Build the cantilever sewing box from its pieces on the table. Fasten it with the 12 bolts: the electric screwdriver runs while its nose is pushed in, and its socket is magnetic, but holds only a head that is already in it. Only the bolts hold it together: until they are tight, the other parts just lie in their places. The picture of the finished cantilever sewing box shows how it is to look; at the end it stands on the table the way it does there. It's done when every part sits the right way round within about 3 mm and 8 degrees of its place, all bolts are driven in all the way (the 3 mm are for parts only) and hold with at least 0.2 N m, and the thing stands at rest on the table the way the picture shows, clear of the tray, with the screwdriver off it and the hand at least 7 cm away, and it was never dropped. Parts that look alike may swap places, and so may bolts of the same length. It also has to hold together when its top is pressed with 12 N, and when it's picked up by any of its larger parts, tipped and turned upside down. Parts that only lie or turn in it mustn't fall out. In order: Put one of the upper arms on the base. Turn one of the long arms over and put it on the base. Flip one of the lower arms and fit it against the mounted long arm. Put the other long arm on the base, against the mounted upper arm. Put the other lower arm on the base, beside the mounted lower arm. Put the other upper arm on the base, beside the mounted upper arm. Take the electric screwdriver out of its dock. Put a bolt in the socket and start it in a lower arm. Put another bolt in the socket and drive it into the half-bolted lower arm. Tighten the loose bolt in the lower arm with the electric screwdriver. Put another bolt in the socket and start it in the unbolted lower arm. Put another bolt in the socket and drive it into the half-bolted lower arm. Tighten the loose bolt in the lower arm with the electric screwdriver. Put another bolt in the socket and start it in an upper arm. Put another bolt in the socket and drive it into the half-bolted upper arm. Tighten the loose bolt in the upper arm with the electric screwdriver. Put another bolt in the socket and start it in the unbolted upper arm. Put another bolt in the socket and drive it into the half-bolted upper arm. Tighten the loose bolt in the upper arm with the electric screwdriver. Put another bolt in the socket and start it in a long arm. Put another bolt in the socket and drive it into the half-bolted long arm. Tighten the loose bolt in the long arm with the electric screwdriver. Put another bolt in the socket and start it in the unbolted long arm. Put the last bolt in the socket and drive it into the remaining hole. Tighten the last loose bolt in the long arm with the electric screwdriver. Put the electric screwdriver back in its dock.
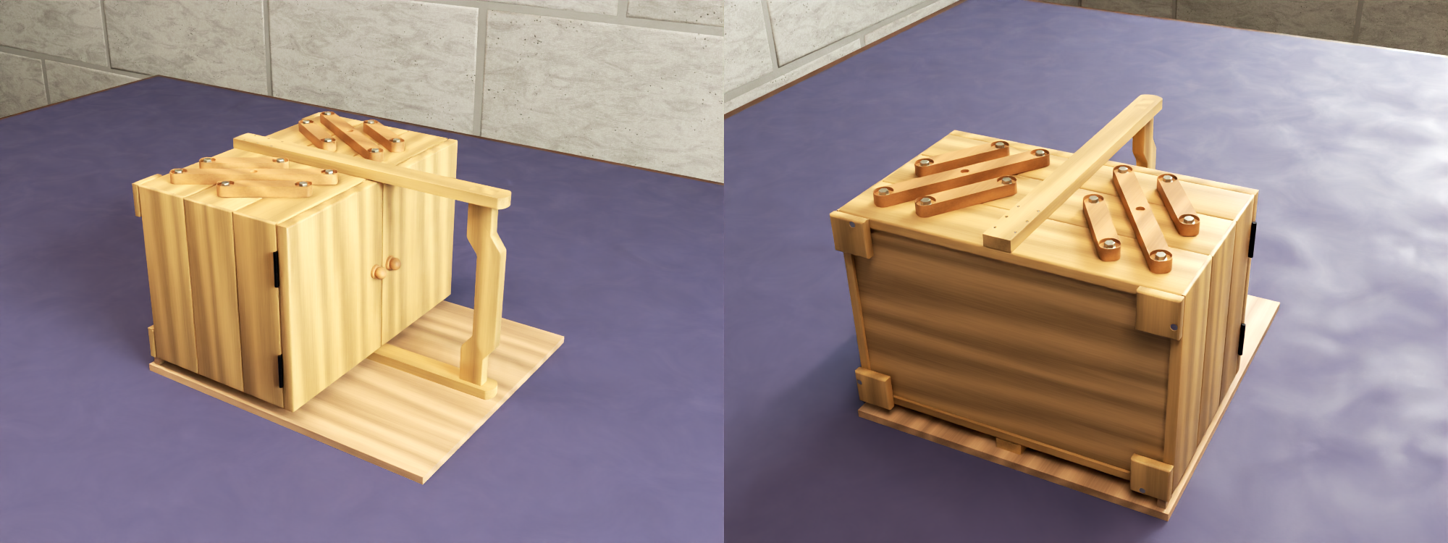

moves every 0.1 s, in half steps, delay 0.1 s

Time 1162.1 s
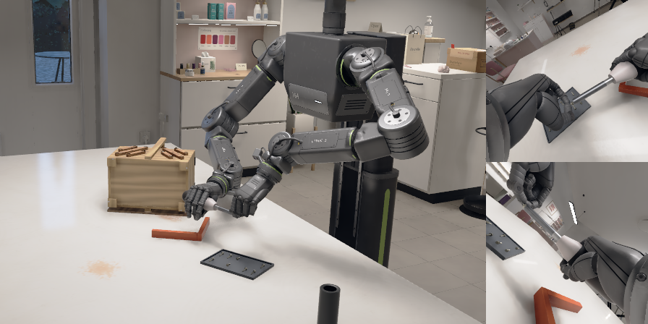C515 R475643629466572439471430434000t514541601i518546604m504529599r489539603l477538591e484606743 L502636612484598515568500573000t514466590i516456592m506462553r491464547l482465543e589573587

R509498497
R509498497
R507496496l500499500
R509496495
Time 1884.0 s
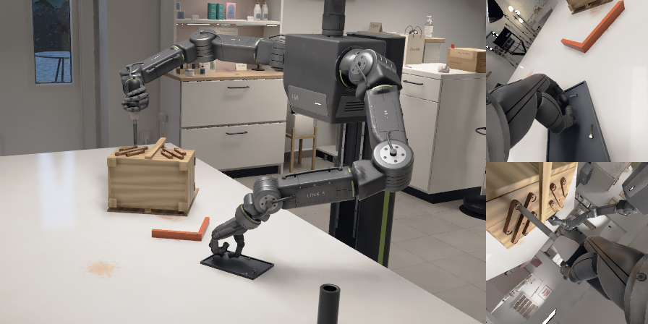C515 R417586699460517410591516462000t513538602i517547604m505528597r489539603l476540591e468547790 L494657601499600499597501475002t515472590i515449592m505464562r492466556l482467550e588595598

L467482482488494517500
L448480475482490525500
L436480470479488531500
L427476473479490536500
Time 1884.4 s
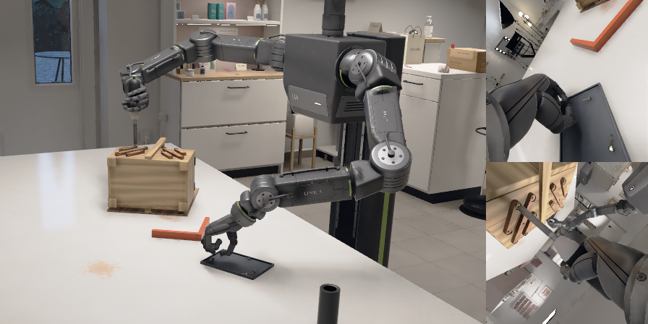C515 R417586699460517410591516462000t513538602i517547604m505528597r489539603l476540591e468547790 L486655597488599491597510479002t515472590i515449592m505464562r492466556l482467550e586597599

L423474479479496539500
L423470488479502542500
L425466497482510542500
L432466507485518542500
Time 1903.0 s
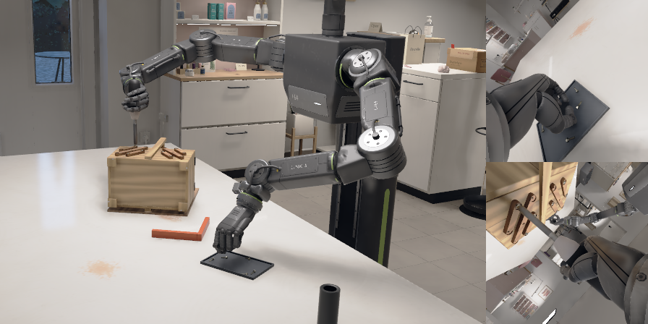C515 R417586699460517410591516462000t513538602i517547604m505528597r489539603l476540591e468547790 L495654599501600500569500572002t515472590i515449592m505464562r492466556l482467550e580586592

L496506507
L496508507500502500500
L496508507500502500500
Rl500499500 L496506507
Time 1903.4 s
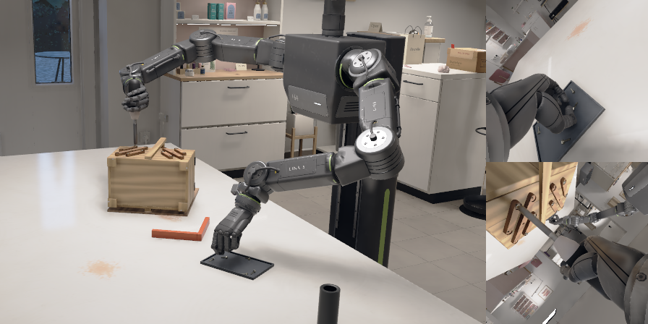C515 R417586699460517410591516462000t513538602i517547604m505528597r489539603l477539591e468547790 L494656601500600500570500571002t515472590i515449592m505464562r492466556l482467550e579587592

L497504506500502500500
L500506503
L501508501
L503510500
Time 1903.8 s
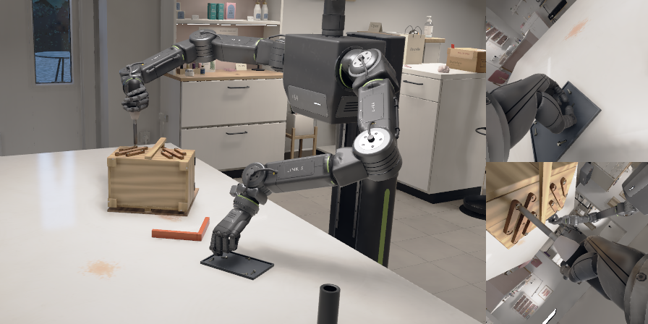C515 R417586699460517410591516462000t513538602i517547604m505528597r489539603l476540591e468547790 L493657601501600500571500571002t515472590i515449592m505464562r492466556l482467550e578587593

L500510500
L500508500
L500506500
L503504500
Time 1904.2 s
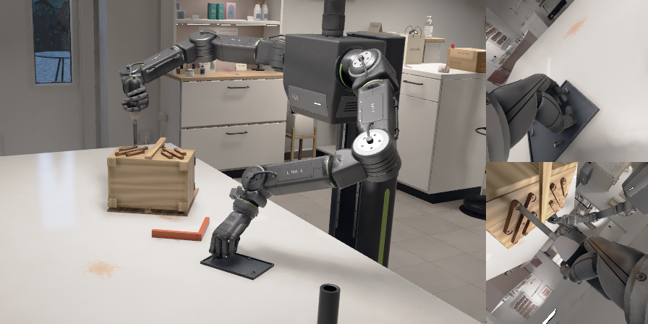C515 R417586699460517410591516462000t513538602i517547604m505528597r489539603l476540591e468547790 L493658601501600500571500571002t515472590i515449592m505464562r492466556l482467550e578588593

L503504500
hold
L501502501
L501502501
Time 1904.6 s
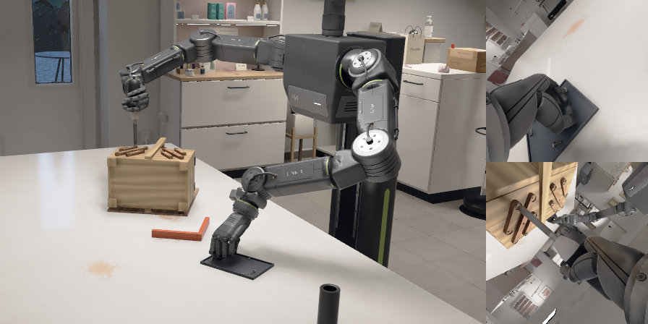C515 R417586699460517410591516462000t513538602i517547604m505528597r489539603l476540591e468547790 L493659601501600500571500571002t515472590i515449591m505464562r492466556l482467550e578589593

L501504501
L503504500
L503498500
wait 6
L503502500
L503504500t500499500i500501500
Lt500497499i500502499
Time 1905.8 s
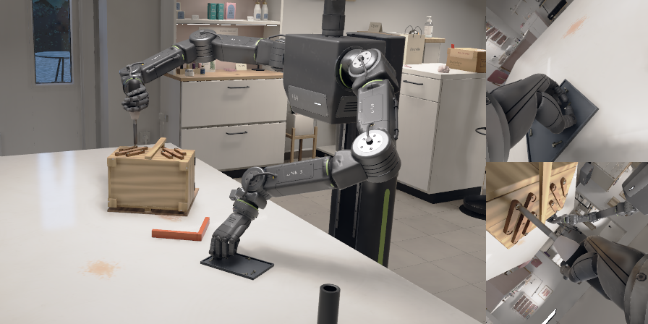C515 R417586699460517410591516462000t513538602i517547604m505528597r489539603l476540591e468547790 L493659601500600500571500571002t515471590i515449591m505464562r492466556l482467550e578589594

Lt500495498i501504498m500500498r500500498l500500498
Lm500500497
Lt500496499i500504499r500500497l501500498
Lt500497499i500503499m500500497l501500498
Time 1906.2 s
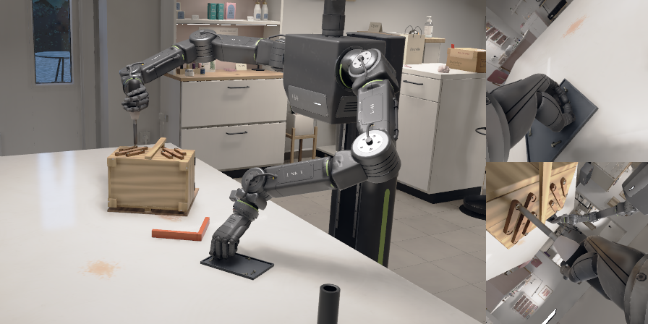C515 R417586699460517410591516462000t513538602i517547604m505528597r489539603l476540591e468547790 L493660601501600500571500571000t515467588i516453589m505464559r492466553l482467548e578589594

Lm500500497r500500498
Lt500498500i500502500r500500498l500500498
Lt500497499i500503499m500500497r500500498l500500498
Lr500500498
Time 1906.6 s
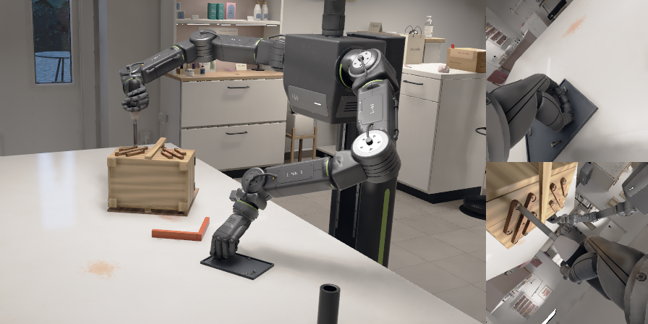C515 R417586699460517410591516462000t513538602i517547604m505528597r489539603l476540591e468547790 L493660601501600500571500571000t515466589i516454590m505464556r492466551l482467546e578589594

Li501504499m500500498r500500498l500500498
Lm500499498r500500498
Lr500499498l500499499
Lt500496499l500499499
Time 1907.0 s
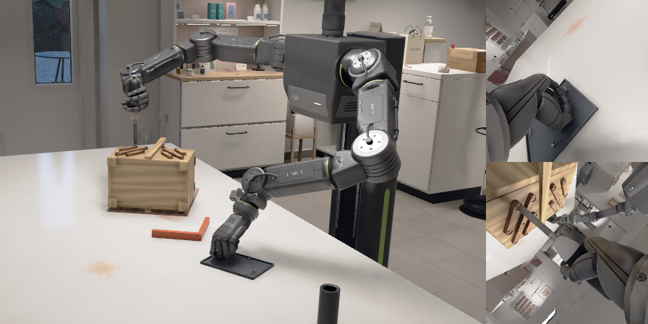C515 R417586699460517410591516462000t513538602i517547604m505528597r489539603l476540591e468547790 L493659601501600500571500571000t515466589i516455590m505463553r492466549l482467544e578589594

hold
Lr499499499l500499499
L501500501t501496498
L500496500
L500490500r500499499
L501486499
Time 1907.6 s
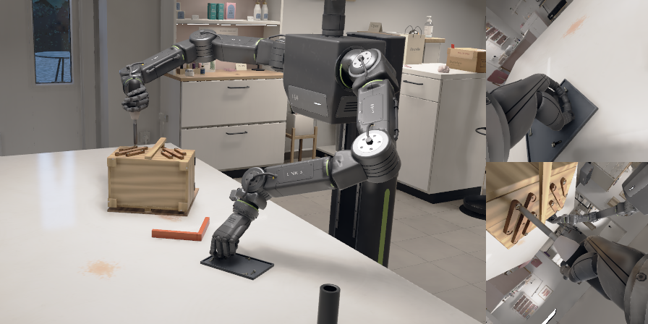C515 R417586699460517410591516462000t513538602i517547604m505528597r489539603l476540591e468547790 L493659601501600500571500571000t515465589i516454591m505463553r491465547l482465543e578589594

L503482500i500505498
L503482500
L503484500
hold
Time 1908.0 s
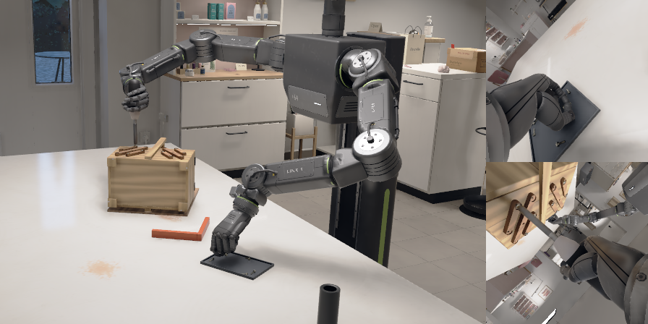C515 R417586699460517410591516462000t513538602i517547604m505528597r489539603l476540591e468547790 L493657601501600500571500571000t515466590i516455591m505463553r492464547l482465543e578588593

hold
L503496500
hold
hold
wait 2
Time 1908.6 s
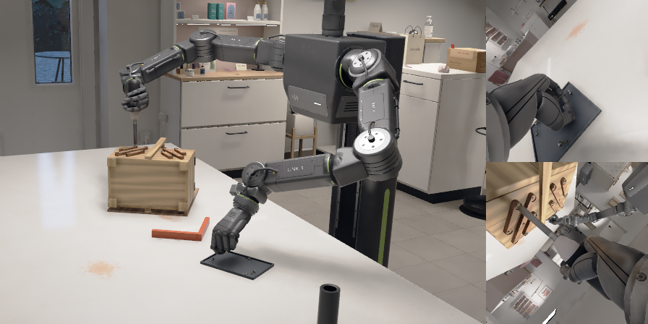C515 R417586699460517410591516462000t513538602i517547604m505528597r489539603l476540591e468547790 L493656601501600500571500571000t515466590i516455591m505463553r492464547l482465543e578587593

L504496502
L510494505
L519492512
L533494521
L551494534
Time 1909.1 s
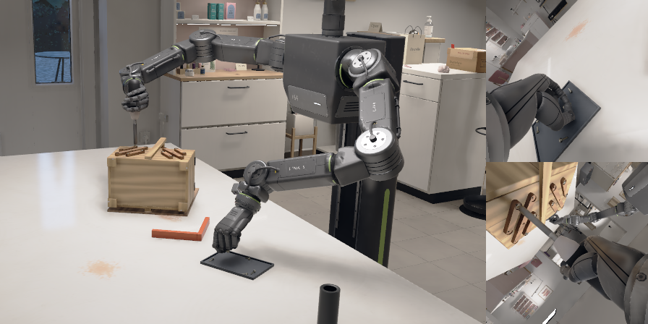C515 R417586699460517410591516462000t513538602i517547604m505528597r489539603l476540591e468547790 L495655603500600500571500571000t515466590i516455591m505463553r492464547l482465543e580587592

L565496546
L572498550500502500500
L571500549500506500500
L561500541500514500500
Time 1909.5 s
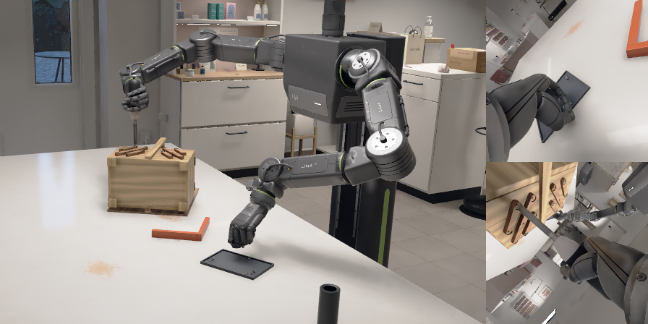C515 R417586699460517410591516462000t513538602i517547604m505528597r489539603l476540591e468547790 L506655610500600499571500570000t515466590i516455591m505463553r492464547l482465543e587587592

L549498531500524500500e533478491
L533500521501534499500
L522500512501540499500i501504497
L514500509501544499500
